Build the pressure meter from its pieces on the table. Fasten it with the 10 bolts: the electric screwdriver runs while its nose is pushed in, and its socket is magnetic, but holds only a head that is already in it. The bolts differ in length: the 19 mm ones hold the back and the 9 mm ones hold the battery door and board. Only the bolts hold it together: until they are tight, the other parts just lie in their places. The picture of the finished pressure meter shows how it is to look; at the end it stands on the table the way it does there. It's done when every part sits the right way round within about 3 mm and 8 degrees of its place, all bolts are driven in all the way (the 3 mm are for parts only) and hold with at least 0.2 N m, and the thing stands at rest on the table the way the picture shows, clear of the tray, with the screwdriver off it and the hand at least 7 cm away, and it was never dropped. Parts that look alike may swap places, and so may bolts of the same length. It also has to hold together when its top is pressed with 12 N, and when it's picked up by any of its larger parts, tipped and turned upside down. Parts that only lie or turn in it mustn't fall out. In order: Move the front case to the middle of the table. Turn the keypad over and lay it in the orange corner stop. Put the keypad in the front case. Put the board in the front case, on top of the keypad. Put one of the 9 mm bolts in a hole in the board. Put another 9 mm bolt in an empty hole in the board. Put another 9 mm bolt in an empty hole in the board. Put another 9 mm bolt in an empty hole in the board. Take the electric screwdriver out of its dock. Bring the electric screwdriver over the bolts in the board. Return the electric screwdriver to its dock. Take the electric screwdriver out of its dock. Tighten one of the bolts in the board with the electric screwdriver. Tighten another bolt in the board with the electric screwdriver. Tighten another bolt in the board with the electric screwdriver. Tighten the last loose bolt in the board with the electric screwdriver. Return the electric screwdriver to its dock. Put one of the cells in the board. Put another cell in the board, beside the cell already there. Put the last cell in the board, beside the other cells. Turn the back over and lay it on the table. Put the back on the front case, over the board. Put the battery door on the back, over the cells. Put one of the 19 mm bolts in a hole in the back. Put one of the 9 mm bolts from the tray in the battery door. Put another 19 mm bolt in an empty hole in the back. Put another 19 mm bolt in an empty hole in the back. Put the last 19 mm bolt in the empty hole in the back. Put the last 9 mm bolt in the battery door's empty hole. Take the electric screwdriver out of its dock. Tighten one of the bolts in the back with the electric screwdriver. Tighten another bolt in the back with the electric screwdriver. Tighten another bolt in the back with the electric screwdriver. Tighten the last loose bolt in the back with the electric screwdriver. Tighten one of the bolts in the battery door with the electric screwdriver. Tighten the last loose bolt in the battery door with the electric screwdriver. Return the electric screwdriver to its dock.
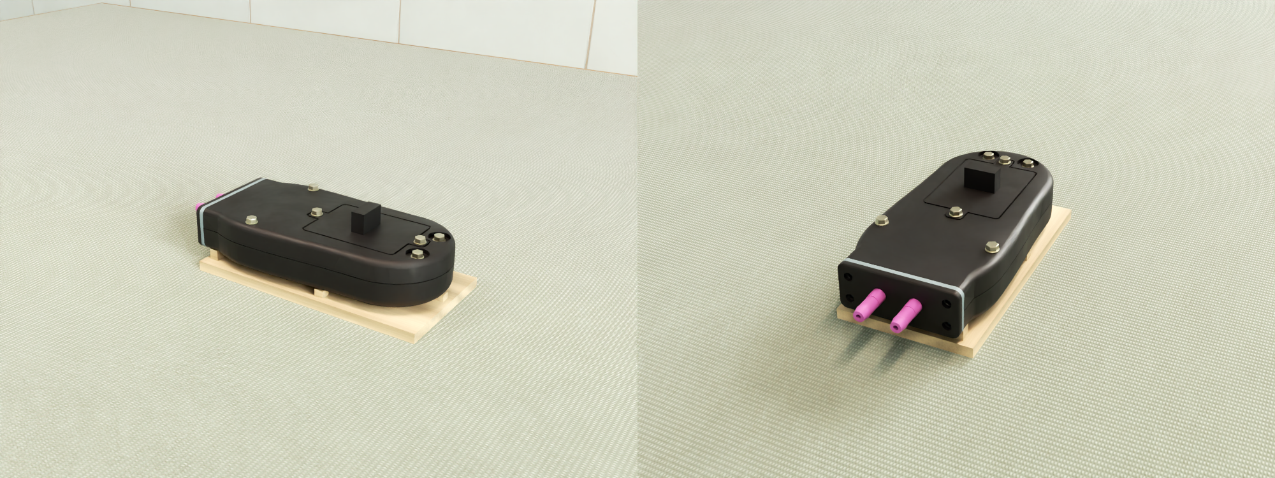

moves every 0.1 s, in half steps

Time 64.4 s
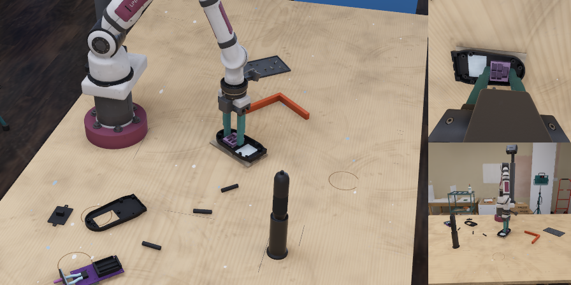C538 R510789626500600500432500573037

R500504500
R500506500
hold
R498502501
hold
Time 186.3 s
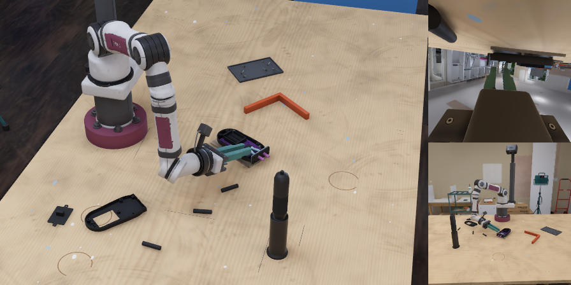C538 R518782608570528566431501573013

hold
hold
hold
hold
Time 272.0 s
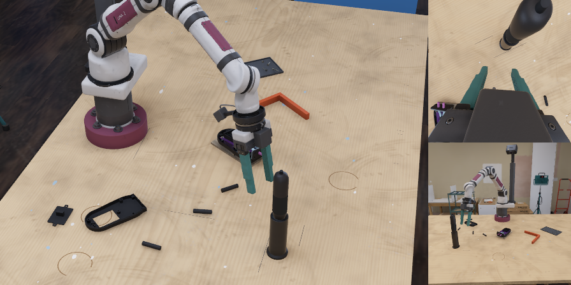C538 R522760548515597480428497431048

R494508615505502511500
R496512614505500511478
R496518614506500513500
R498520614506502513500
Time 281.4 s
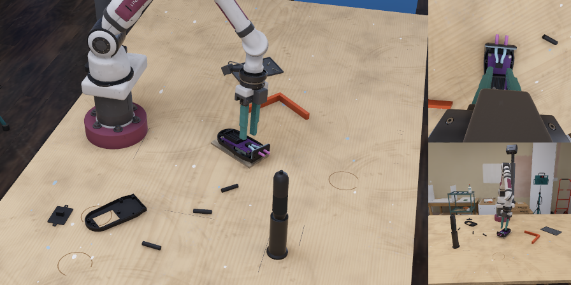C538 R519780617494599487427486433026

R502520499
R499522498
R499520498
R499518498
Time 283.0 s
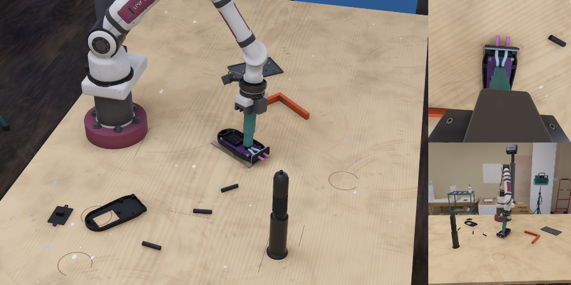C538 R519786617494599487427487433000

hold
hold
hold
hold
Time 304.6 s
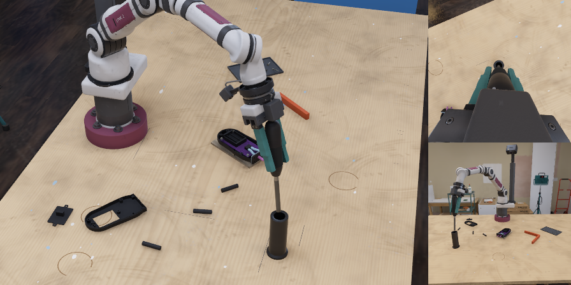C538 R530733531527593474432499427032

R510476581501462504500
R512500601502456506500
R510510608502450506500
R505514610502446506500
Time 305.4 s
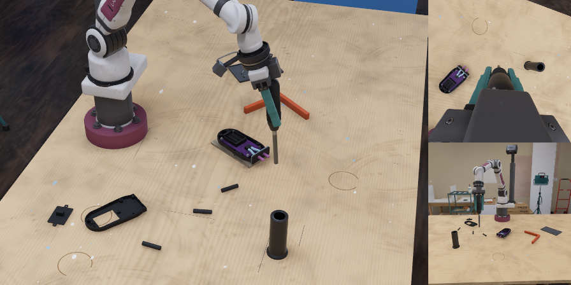C538 R532734572532595494496495400032

R503522604504442505500
R503524604502442506500
R506524607502444506500
R507526605502448506500
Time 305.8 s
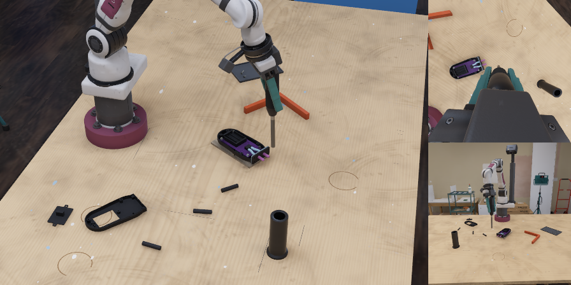C538 R533739594527596507536497407032

R504530599504452505500
R499532592503460503500
R498530582503468503500
R499526570501476502500
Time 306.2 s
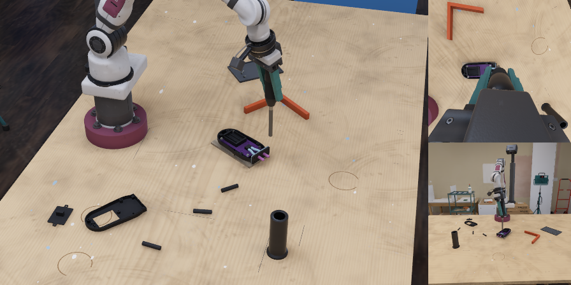C538 R534745613521597515561499421032

R498522555501484502500
R499516538503490501500
R500506519
hold
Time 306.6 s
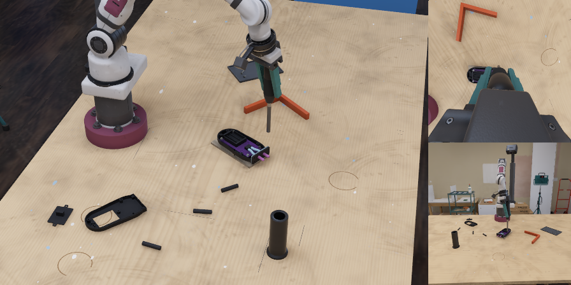C538 R533749621519597517568500426032

hold
hold
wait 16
R497498499498500501500
R492496494
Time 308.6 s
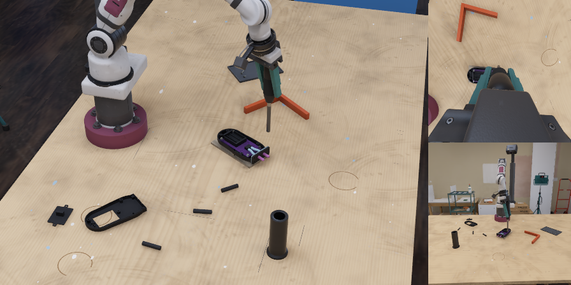C538 R533749621519597517568500426032

R481496485
R472498477
R468498470
R467500468
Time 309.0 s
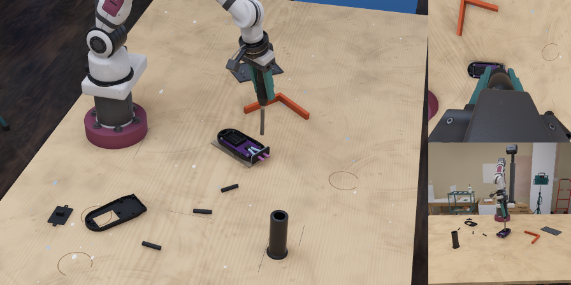C538 R528748616519597517568499426032

R468508470
R473520475
R485532486
R494534494
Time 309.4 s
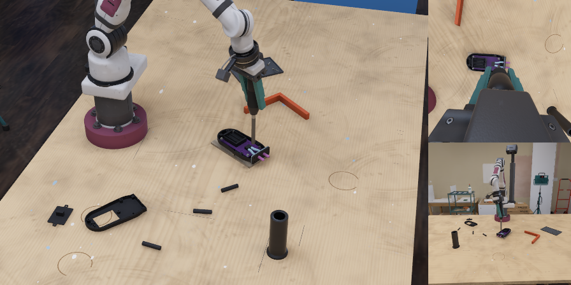C538 R523752612519597517568500426032

R497520499
hold
hold
hold
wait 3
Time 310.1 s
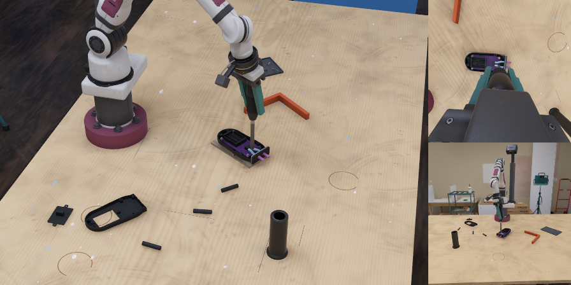C538 R523755611519597517568500426032

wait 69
R497498497
R493500492
R488502487
R488502487
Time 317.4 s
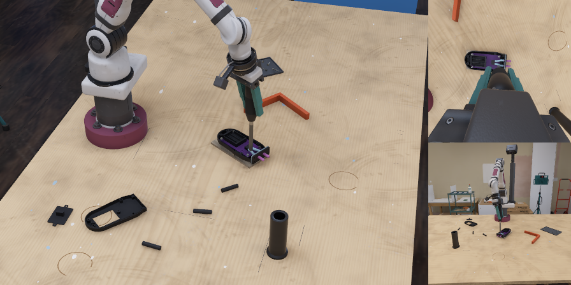C538 R521755610519597517568500426032

R491502490
R494500494
R496500495
R499502498
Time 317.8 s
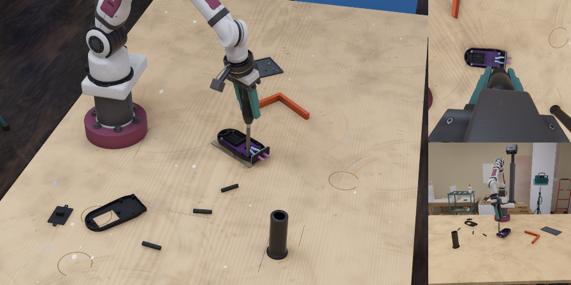C538 R520756608519597517568500426032

R500504500
R500504500
R500504500
hold
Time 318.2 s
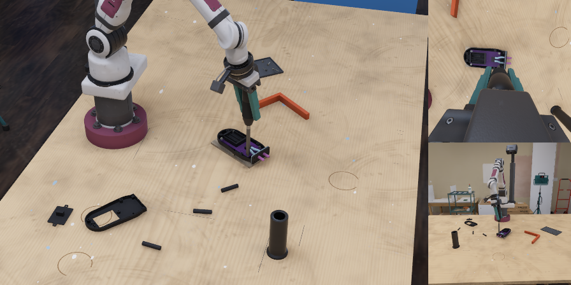C538 R520757608519597517568500426032

R499502498
hold
R499502498
R499500496
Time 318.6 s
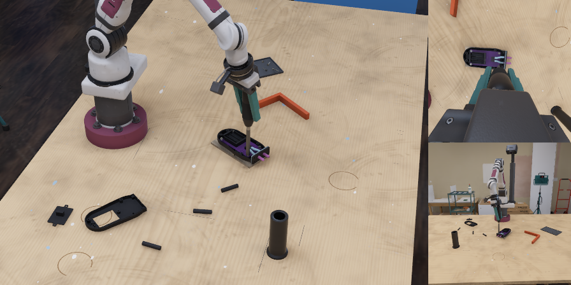C538 R520758608519597517568500426032

R499500496
R499500498
R500502500498498501500
R501502502
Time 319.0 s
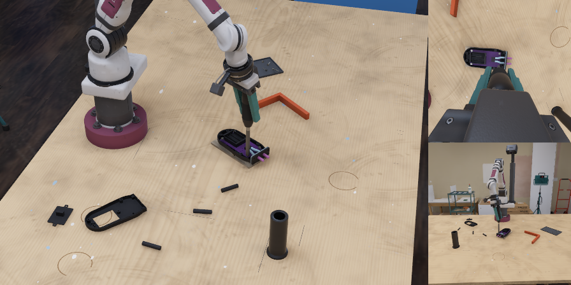C538 R520758608519597518568500427032

R501500504
R502500506
R502500506
R502500506
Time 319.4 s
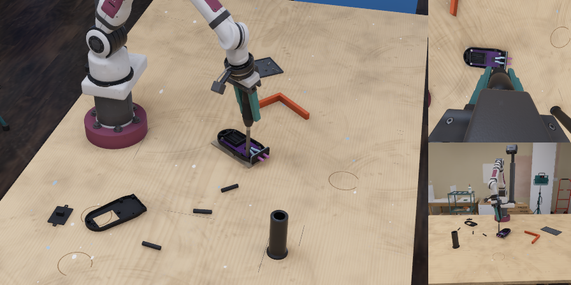C538 R520758609518597516568499427032

hold
hold
R501502502
R501506502
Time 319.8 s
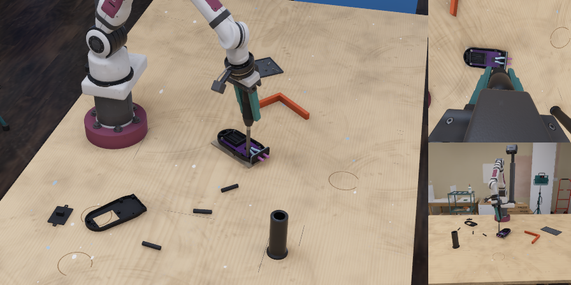C538 R520758609518597516568499427032

R500508500
R500510500
R500512500
hold
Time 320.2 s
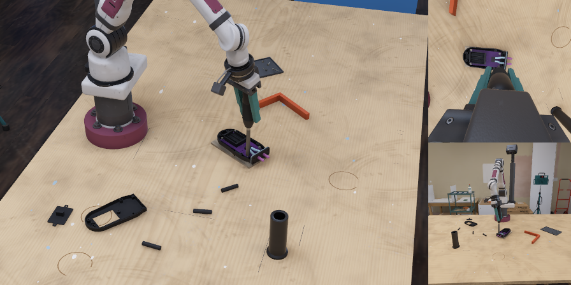C538 R520759608518597516568499427032

hold
hold
hold
hold
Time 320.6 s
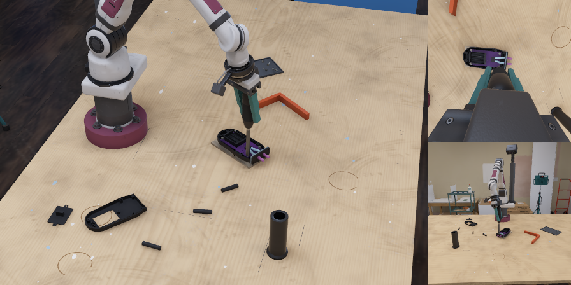C538 R520759608518597516568499427032

hold
hold
hold
R501510502
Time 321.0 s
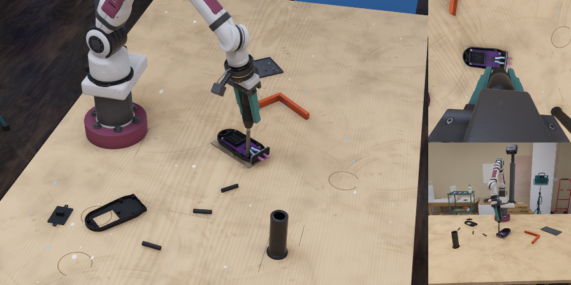C538 R520759608518597516568499427032

R501514502
R501516502
R501518502
hold
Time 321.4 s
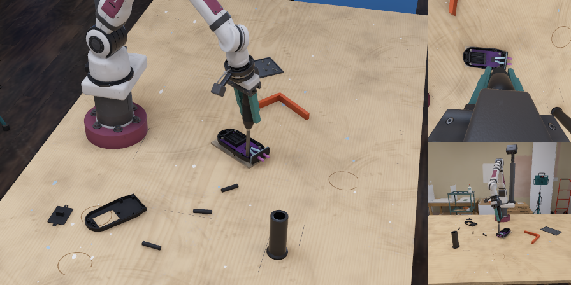C538 R520759608518597516568500427032

hold
R501518502
hold
R501520502
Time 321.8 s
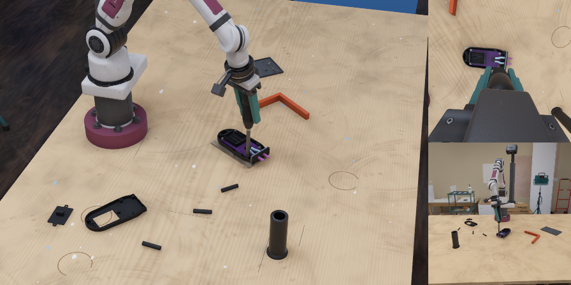C538 R520759608518597516568500427032

hold
hold
hold
hold
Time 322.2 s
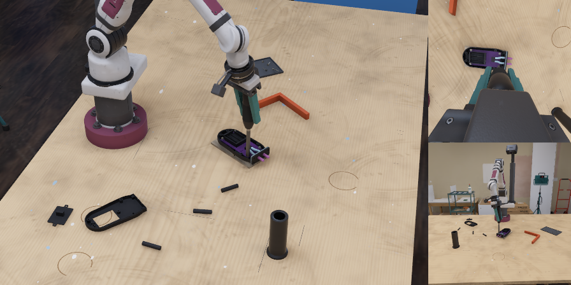C538 R520759608518597517568500427032

hold
hold
hold
hold
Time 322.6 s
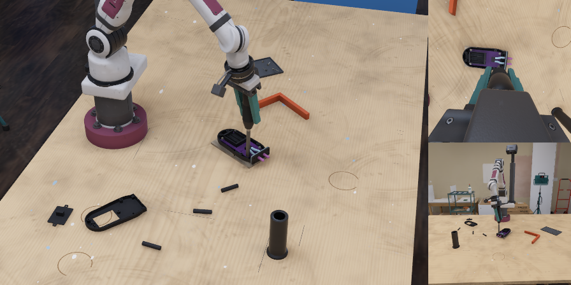C538 R520760608518597517568500427032

hold
R499520503
hold
hold
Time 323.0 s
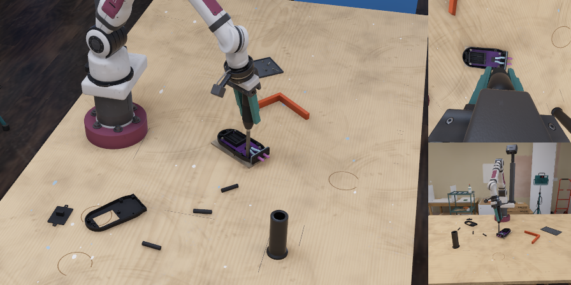C538 R520760608519597517568499427032

R501518502
hold
hold
R501520502
